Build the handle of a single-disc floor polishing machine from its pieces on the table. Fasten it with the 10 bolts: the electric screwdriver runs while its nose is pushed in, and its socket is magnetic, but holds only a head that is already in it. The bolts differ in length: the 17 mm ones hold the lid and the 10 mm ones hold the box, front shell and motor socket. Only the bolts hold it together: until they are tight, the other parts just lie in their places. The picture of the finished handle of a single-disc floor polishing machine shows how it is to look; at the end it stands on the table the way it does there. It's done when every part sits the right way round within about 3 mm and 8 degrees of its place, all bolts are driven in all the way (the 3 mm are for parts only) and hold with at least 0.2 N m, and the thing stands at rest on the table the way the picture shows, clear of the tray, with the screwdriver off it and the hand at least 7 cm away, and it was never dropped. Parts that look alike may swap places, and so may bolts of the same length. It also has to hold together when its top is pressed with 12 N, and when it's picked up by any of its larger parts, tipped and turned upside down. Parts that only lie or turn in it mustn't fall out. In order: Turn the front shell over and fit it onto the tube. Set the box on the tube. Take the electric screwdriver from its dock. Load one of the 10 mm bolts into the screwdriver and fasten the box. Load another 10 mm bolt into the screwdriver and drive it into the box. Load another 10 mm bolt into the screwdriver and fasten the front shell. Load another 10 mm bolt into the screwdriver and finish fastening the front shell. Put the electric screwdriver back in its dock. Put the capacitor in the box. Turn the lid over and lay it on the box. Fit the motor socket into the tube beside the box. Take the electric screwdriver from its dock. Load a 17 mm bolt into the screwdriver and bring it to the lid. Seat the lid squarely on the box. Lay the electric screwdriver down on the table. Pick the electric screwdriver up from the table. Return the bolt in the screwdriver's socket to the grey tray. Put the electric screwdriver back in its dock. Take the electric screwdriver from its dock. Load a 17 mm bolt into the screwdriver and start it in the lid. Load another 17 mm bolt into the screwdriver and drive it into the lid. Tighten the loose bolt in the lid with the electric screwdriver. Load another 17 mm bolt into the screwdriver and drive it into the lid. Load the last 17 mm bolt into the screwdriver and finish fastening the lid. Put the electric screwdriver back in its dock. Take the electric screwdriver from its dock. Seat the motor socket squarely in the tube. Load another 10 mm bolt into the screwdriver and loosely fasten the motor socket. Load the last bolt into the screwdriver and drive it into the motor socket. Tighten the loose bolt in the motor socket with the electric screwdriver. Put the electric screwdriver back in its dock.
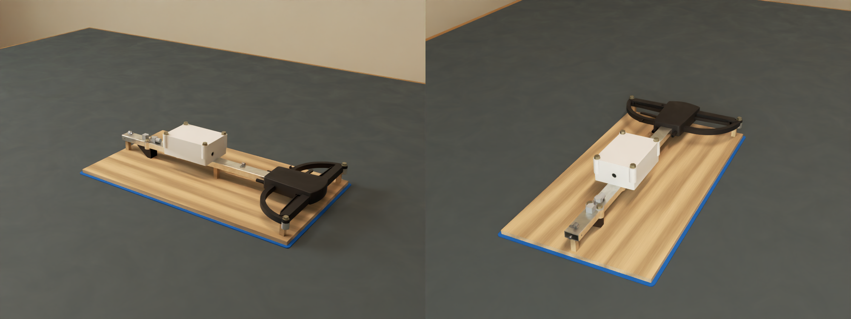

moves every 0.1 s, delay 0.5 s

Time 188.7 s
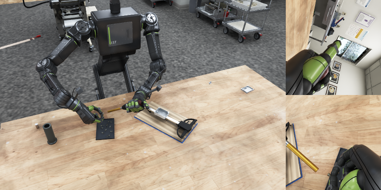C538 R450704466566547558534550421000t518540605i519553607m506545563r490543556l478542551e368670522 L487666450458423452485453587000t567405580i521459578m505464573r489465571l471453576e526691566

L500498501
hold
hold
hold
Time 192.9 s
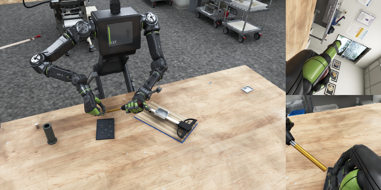C538 R451704468564575482490485402000t518540605i519552607m506545563r490543556l478542551e354672535 L487666450457424452485453587000t567405580i521460577m505464573r489466571l471453576e527690566

R500499501491505503500
hold
hold
R500498501
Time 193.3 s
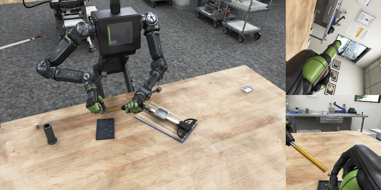C538 R451703467553571453477458412000t518540605i519552607m506545563r490543556l478542551e360684539 L487666450457424452485453587000t567405580i521460577m505464573r489466571l471453576e526690566

hold
hold
R501499501
hold
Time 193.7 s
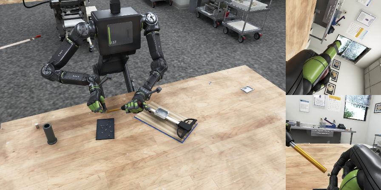C538 R451703467548566443474449418000t518540605i519552607m506545563r490543556l478542551e362687540 L487666450457424452485453587000t567405580i521460577m505464573r489466571l471453576e526690566

hold
hold
R500498502
hold
R500499501
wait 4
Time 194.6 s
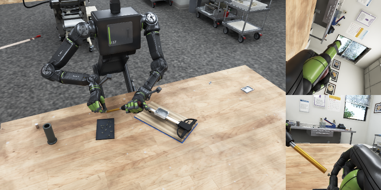C538 R451703467548567443474449418000t518540605i519552607m506545563r490543556l478542551e362687540 L487666450457424452485453587000t567405580i521460577m505464573r489466571l471453576e526690566

hold
Rt501504498
R502498501
R504498500
R505498500500500499500
R504498500
R503497501
R502497501
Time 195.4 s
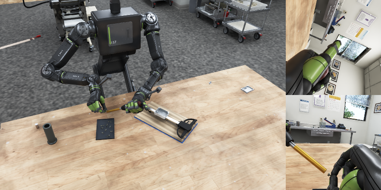C538 R451703467548567443474449418000t518540605i519552607m506545563r490543556l478542551e362687540 L487666450457424452485453587000t567405580i521460577m505464573r489466571l471453576e526690566

hold
R501498500 L500498501500500501500
R500498499
R499498498
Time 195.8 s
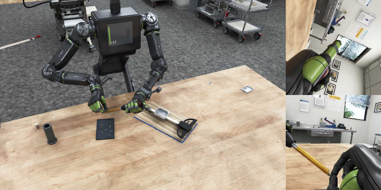C538 R452703466548566443473449418000t518540605i519552606m506545563r490543556l478542551e364688539 L487666450457424452485453587000t567405580i521460577m505464573r489466571l471453576e526690566

R499497499
hold
R500498501
hold
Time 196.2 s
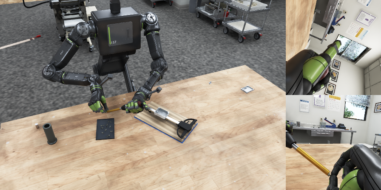C538 R453702466549566443473449418000t518540605i519552606m506545563r490543556l478542551e364688539 L487666450458423452485454587000t567405580i521460577m505464573r489466571l471453576e526690565

hold
hold
hold
R501499501501500500500
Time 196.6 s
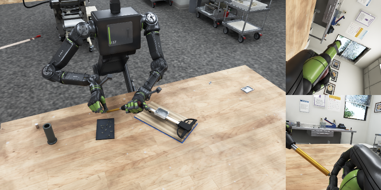C538 R452702465549566443473449418000t518540605i519552606m506545563r490543556l478542551e364688539 L487666450458423452485454587000t567405580i521460577m505464573r489466571l471453576e526690565

R501498501508497497500
R501498500514495495500
R501498500517494494500t500505498
R500499500518493495500i500497500
R500499501518493495500t500503499i500498500
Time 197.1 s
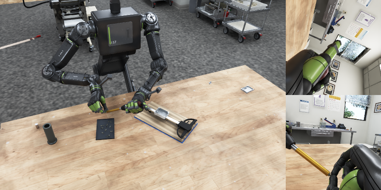C538 R452702465549566443473449418000t518540605i519552606m506545563r490543556l478542551e364688539 L487666450458423452485454587000t567405580i521460577m505464573r489466571l471453576e526690565

R501499501516494495500i500499500m500500502r500500501l500500501 Lm500499495
R501499501510496497500t500504498i500498499r500500502
Ri500497499r500500501 Ll500501499
R501499502498501500500t501505498 Lr500499496
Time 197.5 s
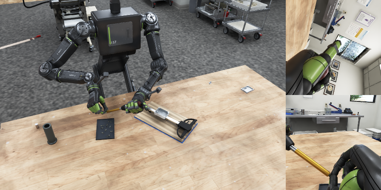C538 R453703465559574467479475405000t518541605i519551606m506545563r490543556l478542551e360681536 L487666450458423452485454587000t567405580i521460577m505464573r489466571l471453576e526690565

Ri501496498m500500499r500500499
Rt501506497i501495498l501500499 Ll500501498
Rr500501499
R500499501l500500499 Li500500496
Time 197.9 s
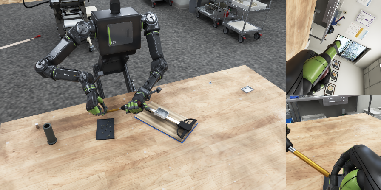C538 R453703466563575479482488402000t518541606i519551607m506545564r490543557l478542552e358676534 L487666450458423452485453587000t567405580i521460577m505464572r489466571l471453576e526690565

R500498501 Lr500499496
hold
R501499501m500500499
hold
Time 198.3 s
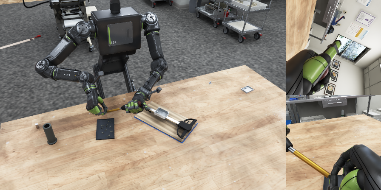C538 R453703466563574477481486403000t518541606i520551607m507545563r490543557l478542551e359677534 L487666450458423452485454587000t567405580i521460577m505464572r489466570l471454576e526690565

hold
hold
hold
hold
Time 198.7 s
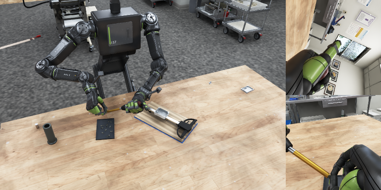C538 R453703466563574477481486403000t518541606i520551607m507545563r490543556l478542551e358677534 L487666450458423452485454587000t567405580i521460577m505465572r489466570l471454576e526690565

hold
hold
hold
hold
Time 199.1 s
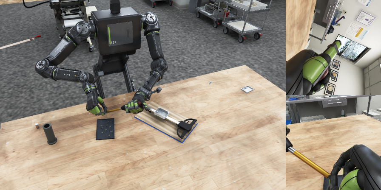C538 R453703466563574477481486403000t518541606i520551607m507545562r490543556l478542551e359677534 L487666450457423452485454587000t567405580i521460577m505465572r489466570l471454576e526690565

hold
hold
R498499502t500503498i500498499m500500503r500499501l501500501
R496500503t500499499i500503500m500499506r500499504l501499503
